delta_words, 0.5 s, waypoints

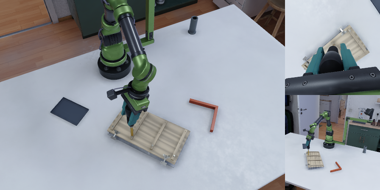R -52 765 460, -25 96 -14, -53 -1 85, 39. Camera 967, 0 81 59, 100 0 0

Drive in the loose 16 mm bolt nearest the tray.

R right 2 up 9 away 5 tipaway 0 close 39
